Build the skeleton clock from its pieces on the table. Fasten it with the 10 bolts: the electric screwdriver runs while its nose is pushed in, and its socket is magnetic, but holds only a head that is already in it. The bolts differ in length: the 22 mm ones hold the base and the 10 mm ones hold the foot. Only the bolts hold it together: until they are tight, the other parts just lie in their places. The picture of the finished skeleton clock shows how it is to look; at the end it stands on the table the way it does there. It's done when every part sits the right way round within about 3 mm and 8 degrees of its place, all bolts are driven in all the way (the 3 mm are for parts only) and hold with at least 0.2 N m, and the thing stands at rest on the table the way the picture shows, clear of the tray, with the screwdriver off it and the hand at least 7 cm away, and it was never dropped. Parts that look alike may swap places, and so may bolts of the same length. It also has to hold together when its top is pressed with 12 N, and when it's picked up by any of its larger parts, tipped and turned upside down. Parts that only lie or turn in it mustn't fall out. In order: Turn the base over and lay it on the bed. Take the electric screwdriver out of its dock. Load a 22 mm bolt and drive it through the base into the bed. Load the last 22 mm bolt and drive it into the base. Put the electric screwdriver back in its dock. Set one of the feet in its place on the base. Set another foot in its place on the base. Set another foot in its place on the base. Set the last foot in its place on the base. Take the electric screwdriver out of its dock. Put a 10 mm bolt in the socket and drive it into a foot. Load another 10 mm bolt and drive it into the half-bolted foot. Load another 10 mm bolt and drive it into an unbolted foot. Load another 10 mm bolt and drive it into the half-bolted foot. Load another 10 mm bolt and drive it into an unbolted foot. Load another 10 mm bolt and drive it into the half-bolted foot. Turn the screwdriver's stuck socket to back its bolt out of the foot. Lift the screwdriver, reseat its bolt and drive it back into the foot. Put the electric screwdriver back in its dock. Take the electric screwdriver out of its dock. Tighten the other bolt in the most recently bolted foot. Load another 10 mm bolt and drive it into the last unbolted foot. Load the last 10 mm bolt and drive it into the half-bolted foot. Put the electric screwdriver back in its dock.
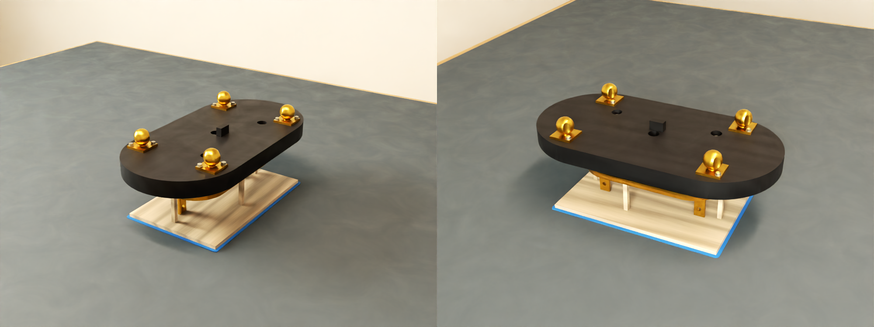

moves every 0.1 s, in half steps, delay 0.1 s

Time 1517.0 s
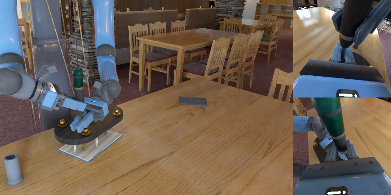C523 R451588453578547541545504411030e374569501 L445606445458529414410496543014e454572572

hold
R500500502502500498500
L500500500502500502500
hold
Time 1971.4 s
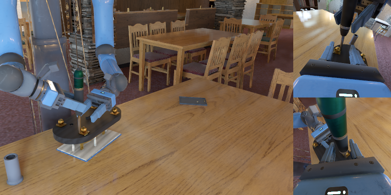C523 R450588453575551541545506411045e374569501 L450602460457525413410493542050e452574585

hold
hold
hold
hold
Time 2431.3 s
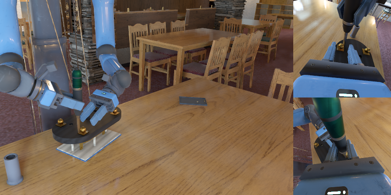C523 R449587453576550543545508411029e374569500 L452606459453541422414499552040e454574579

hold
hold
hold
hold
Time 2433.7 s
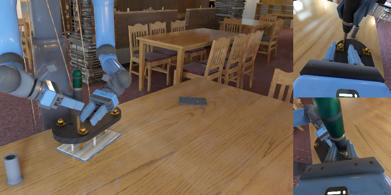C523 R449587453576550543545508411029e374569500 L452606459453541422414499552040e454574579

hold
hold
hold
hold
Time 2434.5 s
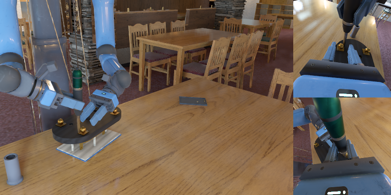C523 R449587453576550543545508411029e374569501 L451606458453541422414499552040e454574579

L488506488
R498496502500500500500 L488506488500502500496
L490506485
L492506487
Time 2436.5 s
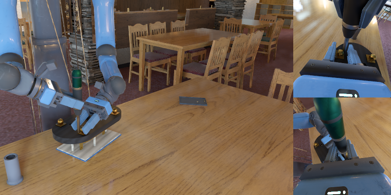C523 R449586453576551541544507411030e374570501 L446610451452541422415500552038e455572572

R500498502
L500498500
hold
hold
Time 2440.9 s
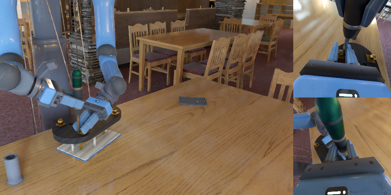C523 R449586453576550542545507411030e374569501 L447610450452541423415499553025e455572572

hold
hold
hold
hold
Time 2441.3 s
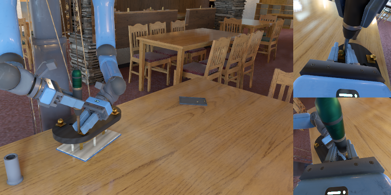C523 R449586453576550542545507411029e374569501 L446610450452541422415499552025e455572572

hold
hold
hold
hold
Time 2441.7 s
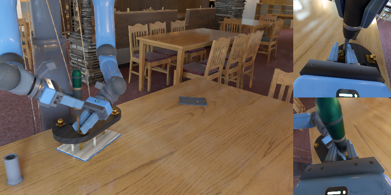C523 R449586453576550542545507411029e374569501 L446610450452541422415499552025e455572572

hold
hold
hold
hold
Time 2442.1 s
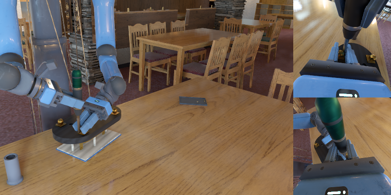C523 R449586453576550542545507411029e374569501 L446610450451541423415499553025e455572572

hold
hold
hold
hold
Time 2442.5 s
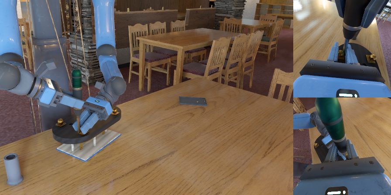C523 R449586453576550542545506411030e374570501 L446610450451541423415499553025e455572572

hold
hold
hold
hold
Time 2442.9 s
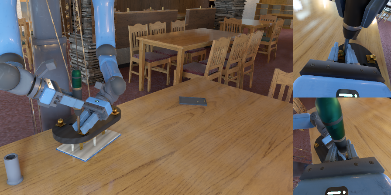C523 R449586453576550542545507411029e374570501 L446610450452541422415499552026e455572572

hold
L500500502
hold
hold
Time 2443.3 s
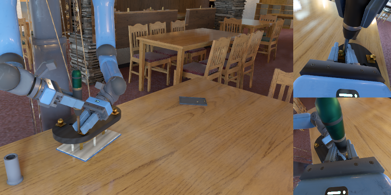C523 R449586453576550542545507411029e374569501 L446610450452541422415499552025e455572572

hold
hold
hold
hold
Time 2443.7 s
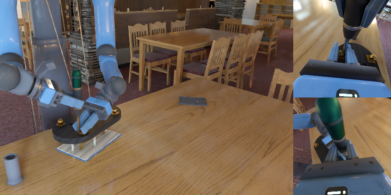C523 R449586453576550542545507411029e374570501 L447610450452541422415499552026e455572572

hold
hold
hold
hold
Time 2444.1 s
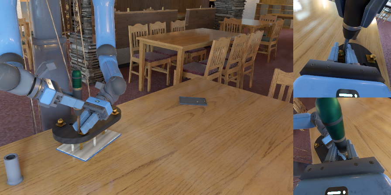C523 R449586453576549542545507411029e374569501 L447610450451541423415499553025e455572572

hold
hold
hold
hold
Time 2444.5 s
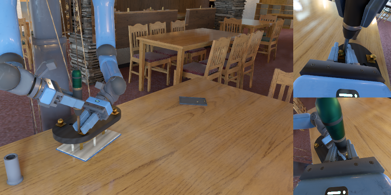C523 R449586453576550542545507411029e374569501 L447610450452541422415499552025e455572572

hold
hold
hold
hold
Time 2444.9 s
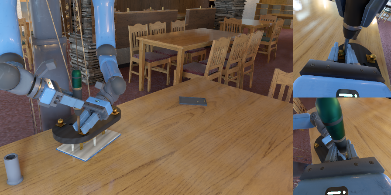C523 R449586453576550542545506411029e374569501 L447610450453541422414500552026e455572572

hold
hold
hold
hold
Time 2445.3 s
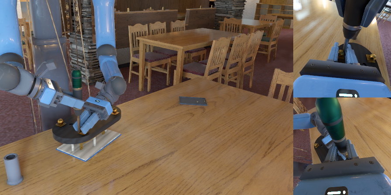C523 R449586453576549542545507411030e374569501 L447610450452541423415499553025e455572572

hold
hold
hold
hold
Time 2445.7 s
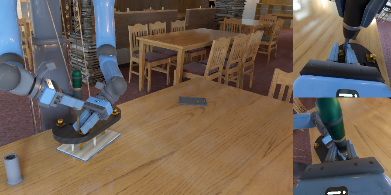C523 R449586453576550542545507411029e374570501 L447610450451541423415499553025e455572572

hold
hold
hold
hold
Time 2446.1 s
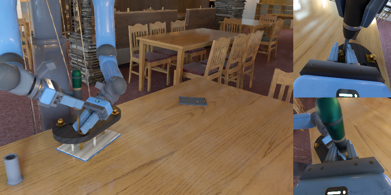C523 R449586453576549542545507411029e374569501 L447610450451541423415499553025e455572572

hold
hold
hold
hold
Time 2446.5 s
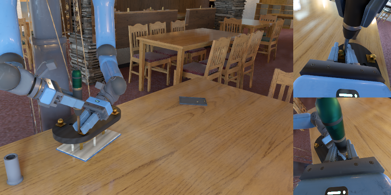C523 R449586453576550542545507411029e374569501 L447610450452541423415499553025e455572572

hold
hold
hold
hold
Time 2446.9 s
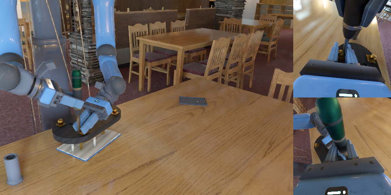C523 R449586453576550542545507411029e374570501 L447610450451541423415499553025e455572572

hold
hold
hold
hold
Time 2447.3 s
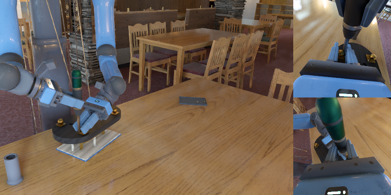C523 R449586453576550542545507411029e374570501 L447610450452541422415499552025e455572572

hold
hold
hold
hold
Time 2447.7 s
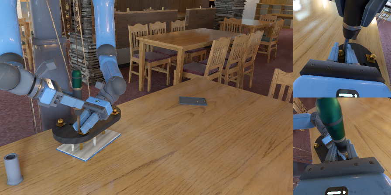C523 R449586453576550542545507411029e374569501 L447610450451541423415499553025e455572572

hold
hold
hold
hold
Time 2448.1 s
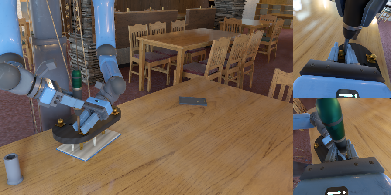C523 R449586453576550542545506411030e374570501 L447610450452541422415499552025e455572572

hold
hold
hold
hold
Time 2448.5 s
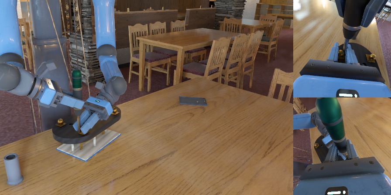C523 R449586453576549542545507411030e374569501 L447610450451541423415499553025e455572572

hold
hold
hold
hold
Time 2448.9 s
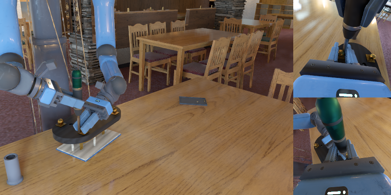C523 R449586453576550542545507411030e374569501 L447610451451541423415499553025e455572572

hold
hold
hold
hold
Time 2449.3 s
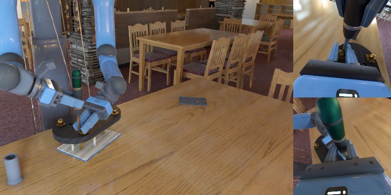C523 R449586453576549542545507411029e374569501 L447610450452541423415499553025e455572572

hold
hold
hold
hold
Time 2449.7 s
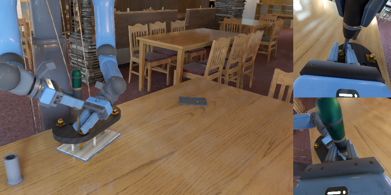C523 R449586453576549542545506411029e374570501 L447610451452541422415499552025e455572572

hold
hold
hold
hold
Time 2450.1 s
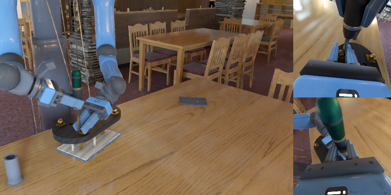C523 R449586453576549542545506411029e374570501 L447610450452541423415499552025e455572572

hold
hold
hold
hold
